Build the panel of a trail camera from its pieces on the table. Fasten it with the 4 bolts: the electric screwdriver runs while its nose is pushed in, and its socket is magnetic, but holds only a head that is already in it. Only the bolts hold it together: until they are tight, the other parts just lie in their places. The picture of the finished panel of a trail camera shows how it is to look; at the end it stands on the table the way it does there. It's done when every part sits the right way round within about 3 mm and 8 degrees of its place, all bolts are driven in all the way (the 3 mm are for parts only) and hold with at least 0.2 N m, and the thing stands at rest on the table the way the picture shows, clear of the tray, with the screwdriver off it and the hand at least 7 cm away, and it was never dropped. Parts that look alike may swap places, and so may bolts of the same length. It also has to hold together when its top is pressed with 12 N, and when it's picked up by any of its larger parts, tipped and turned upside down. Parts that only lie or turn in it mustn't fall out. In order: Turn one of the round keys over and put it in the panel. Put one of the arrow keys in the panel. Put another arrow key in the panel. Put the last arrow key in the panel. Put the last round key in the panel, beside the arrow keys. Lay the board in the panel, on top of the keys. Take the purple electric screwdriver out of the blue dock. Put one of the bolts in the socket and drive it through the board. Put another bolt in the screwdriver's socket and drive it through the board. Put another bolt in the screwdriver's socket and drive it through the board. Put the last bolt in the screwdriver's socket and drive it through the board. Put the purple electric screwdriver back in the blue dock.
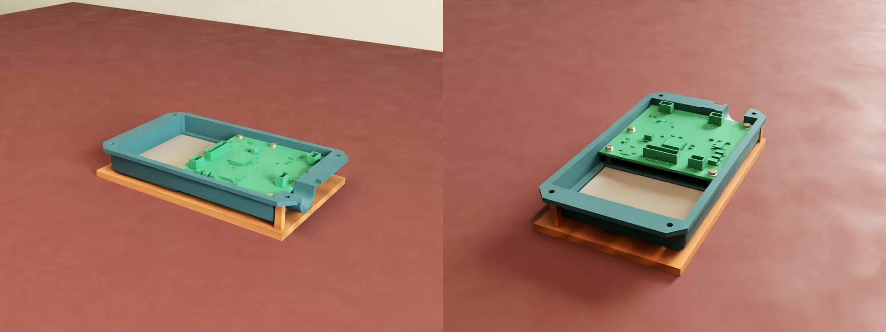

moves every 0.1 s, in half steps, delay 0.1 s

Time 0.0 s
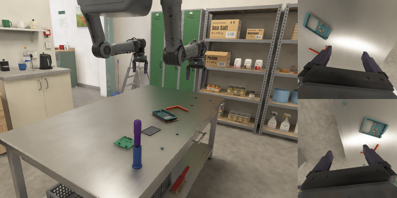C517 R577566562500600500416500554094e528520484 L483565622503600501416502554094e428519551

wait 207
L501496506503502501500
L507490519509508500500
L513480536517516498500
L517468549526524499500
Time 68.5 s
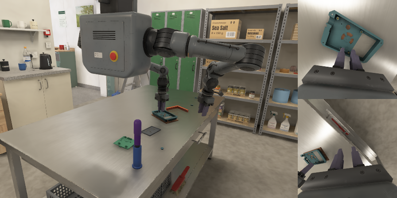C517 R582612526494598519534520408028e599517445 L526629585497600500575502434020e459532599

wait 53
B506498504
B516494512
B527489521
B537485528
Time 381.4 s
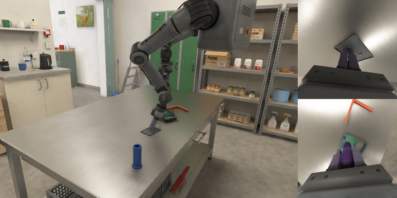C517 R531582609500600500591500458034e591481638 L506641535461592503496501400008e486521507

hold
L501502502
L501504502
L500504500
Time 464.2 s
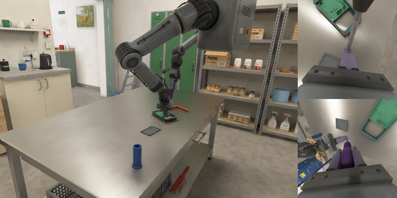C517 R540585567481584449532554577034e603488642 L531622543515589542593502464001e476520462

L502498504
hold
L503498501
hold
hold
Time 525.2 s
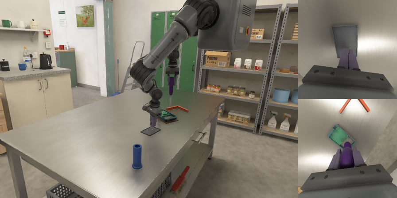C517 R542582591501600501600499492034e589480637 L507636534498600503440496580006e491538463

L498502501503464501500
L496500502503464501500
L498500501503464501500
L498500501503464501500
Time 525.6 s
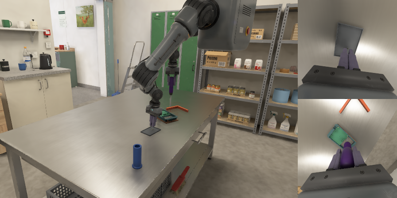C517 R542582591501600501600499492034e589480637 L507636534496600504420494560006e494540461

L498502501503464501500e508506494
L496502502504464500500
L496502502504466500500
L498502501504466500500
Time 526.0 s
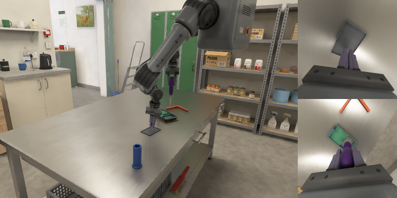C517 R542582591501600501600499492034e589480637 L506636534495600506407493535006e497541459

L497500504504464500500
L496500502504464500500
L496500502504464500500
L498502501504464500500
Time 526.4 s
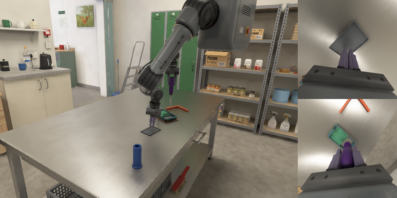C517 R542582591501600501600499492034e589480637 L505636534493599508401492508006e500543457

L498502501504464500500
L498500501504464500500
L498500501504464500500
L499502503504464500500
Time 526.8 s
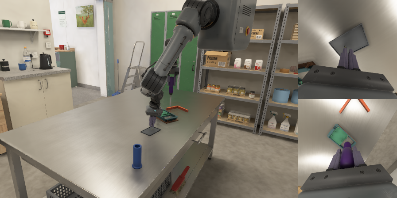C517 R542582591501600501600499492034e589480637 L505637534491599509402493480006e504546455

L498502501504464500500
L496500502504464500500
L496500502506464499500
L499500503507466501500
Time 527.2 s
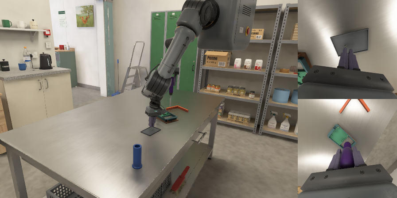C517 R542582591501600501600499492034e589480637 L505637535488599509412494453006e508548453

L498500501506466499500e512502492
L498500501506464499500
L496500502506464499500
L498502501506466499500
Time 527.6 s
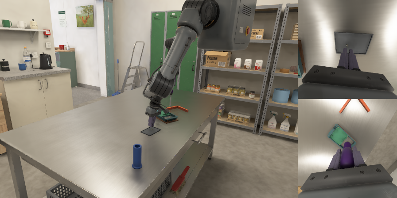C517 R542582591501600501600500492034e589480637 L504637535486599510426497433006e512549451

L498502501504466500500
L496500502504470500500
L498500501504474500500
L498500501503482501500
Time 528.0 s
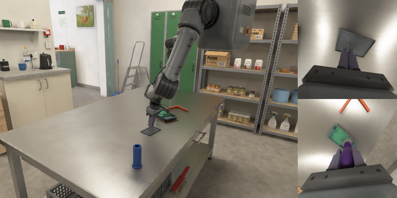C517 R542582591501600501600499492034e589480637 L504637535484598511447501415006e516550450

L500500500502490499500
hold
hold
hold
hold
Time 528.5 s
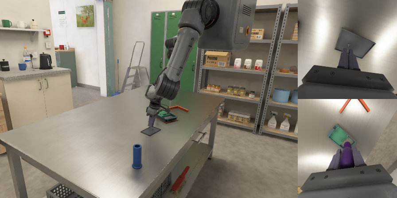C517 R542582591501600501600499492034e589480637 L504637535484598511453502412006e518551449

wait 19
L500502500
L500506500
L498510501
L498514501
L500514500
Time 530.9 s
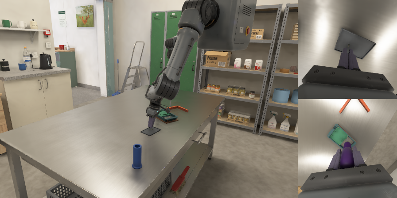C517 R542582591501600501600499492034e589480637 L504639535484598511453502412006e517551450

L500512500
L498510501
L498506501
hold
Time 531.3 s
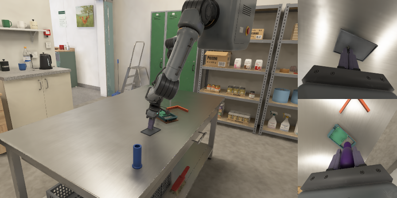C517 R542582591501600501600499492034e589480637 L504642535484598511453502412006e517551450

hold
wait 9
L500502500
L500504500
hold
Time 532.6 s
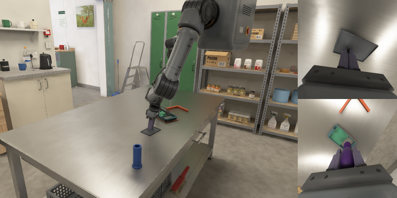C517 R542582591501600501600499492034e589480637 L504642535484598511453502412006e517551450

L501502502
L501502502
L500502500
L498502501
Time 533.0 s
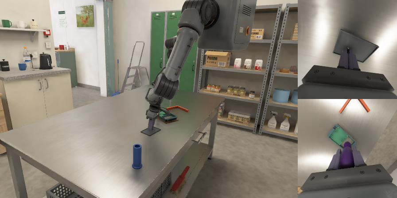C517 R542582591501600501600499492034e589480637 L504643535484598511453502412006e516551451

L498502501
L500504500
hold
L500500500
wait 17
L501500502500500500494
hold
hold
hold
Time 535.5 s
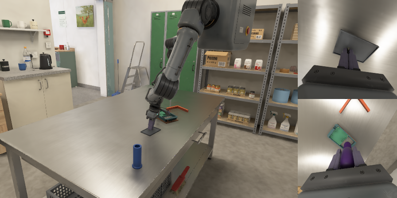C517 R542582591501600501600499492034e589480637 L504643535484598511453502412006e517551451

hold
hold
hold
hold
hold
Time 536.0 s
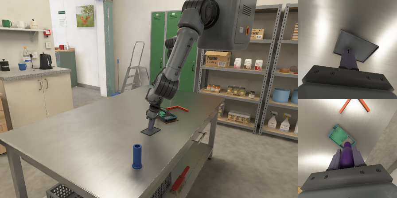C517 R542582591501600501600499492034e589480637 L504643535484598511453502412001e517551451

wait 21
L498498501
R497498495498496501500 L498490501
R495500489496490502500 L500480500
R491500482493484503500 L501466497
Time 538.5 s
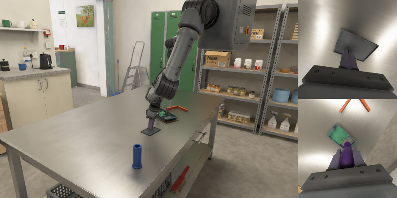C517 R542582590500600500600500494034e589480637 L504641535484598511453502412001e517551451

R490500474492478506500 L501456497502498499500
R487500469490472507500 L500456496503492496500
R484502463488470508500 L500462491505486496500
R483502464486468509500 L503476488507478492500
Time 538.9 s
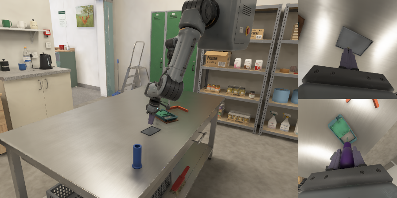C517 R539582584497600492599504513034e589481637 L504632534485598512457504410001e521551447

R484502463487468511500 L504488485511472490500
R484502463487468511500 L503496483512470488500
R483502461488468512500 L503500483512468488500e532498478
R483502464490468512500 L503500483512468488500
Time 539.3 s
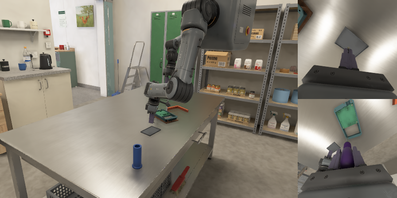C517 R536583576492598481592514536034e589484637 L505630531490598517478515404001e530552443

R484500463491470513500 L503500483512468488500
R484500463489470514500 L503502483514468487500
R484502463489470514500e494506496 L503502483512468488500
R482502462490470516500 L501500484511468486500e536502491
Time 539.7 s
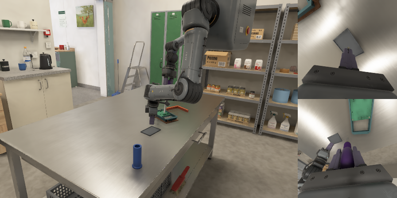C517 R533584568488595471579526555034e588486636 L506630527494597524504525403001e538552438

R483500464491470518500 L503498483510470484500
R484500463491470518500 L503500483509470482500
R484500463491470518500 L503500483506470481500
R483500464492470520500 L503500483506468481500
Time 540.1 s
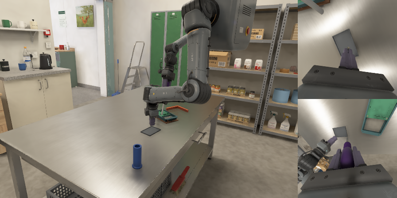C517 R529585559484591461560540569034e587488635 L507630523500595531531529409001e546552437

R485500465492472520500 L503500483509468482500
R489500468493476517500 L502500481507470483500
R490500474494480514500 L502498481506470481500
R491498482496486511500 L503498483506470479500
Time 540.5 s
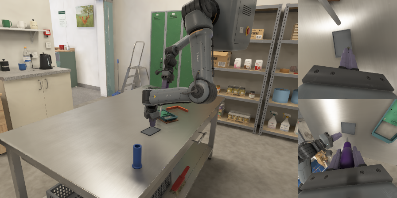C517 R527585553481586453541550576034e585491633 L507630520504593536552529420001e553552439

R495498489496492506500 L503500483506472479500
L503500483505472478500
L503500483505472478500e501500502
L501500484505472478500
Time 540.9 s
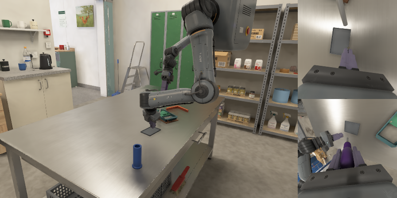C517 R525585550480584450532554578034e585492633 L508629515511590543576520438001e556553440

L502500481504472476500
L505498487503474479500
R500498500 L507498497504476480500
L511500513504482485500
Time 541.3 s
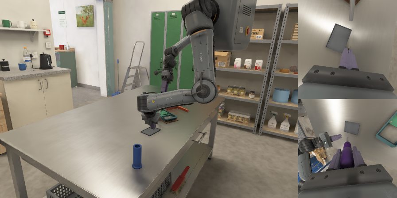C517 R525585550480584450532554578034e585492633 L509629512516586548589508455001e556553441

L513500527502488490500
L517500539499492494500
L518500542
L515500535
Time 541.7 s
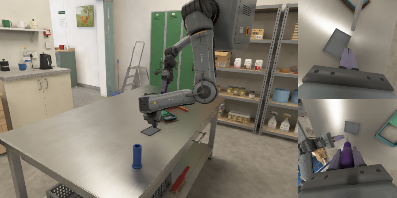C517 R525585550480584450533554578034e585492633 L513629519518584551593502464001e558554444

L509498522
L503498510
L499500503
L500500500502500499500
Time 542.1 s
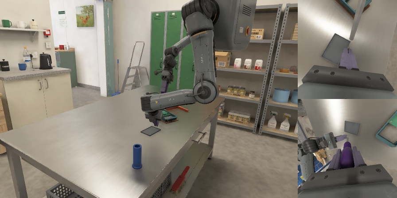C517 R525585550480584450533554578034e585492633 L514629523518584551593502464001e559554447

L500500500
hold
hold
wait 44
L503494507506500499500
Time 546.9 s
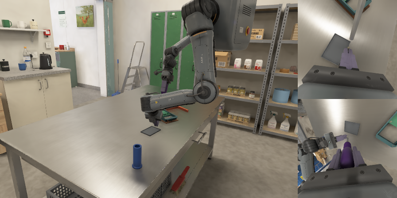C517 R525585550480584450533554578034e585492633 L514629523519584551593502464001e559554447

L507488514513500496500
L506484513518500491500
L505482511520500490500e489498492
L502484508517500494500e488496484
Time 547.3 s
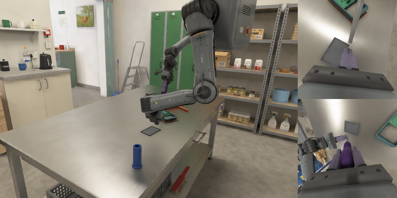C517 R525585550480584450533554578034e585492633 L515626525521578558593502464001e559555447

L503488505512500497500e489496483
L503490505
L503494505502500499500
L503498505
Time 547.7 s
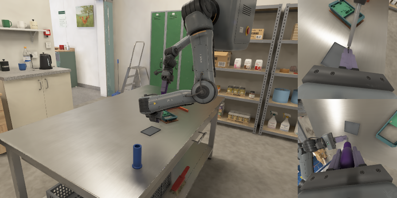C517 R525585550480584450533554578034e585492633 L516623527523572565593502464001e557554444

L502496504
L502498504
L503500505
L501500506
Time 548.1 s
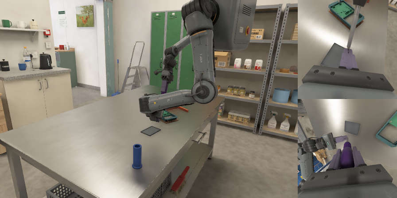C517 R525585550480584450532554578034e585492633 L516623527524572565593502464001e557554445

L500500504500500500500
L499500503493500503500
L500498500483500506500
L501498497481500507500
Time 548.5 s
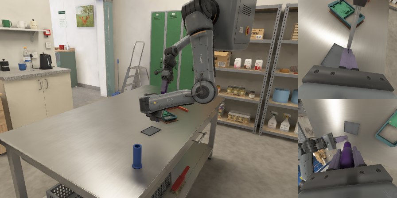C517 R525585550480585450533553578034e585491633 L516623528523573564593502464001e558554445

L501496497486500507500
L500496496487500506500
L500496496490500503500
L498496496
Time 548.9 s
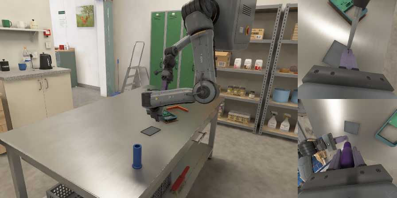C517 R525585550481584450533554578034e585491633 L516623527519583553593502464001e559554445

L496496497
L496498502500500500500
L495500504
L500500504
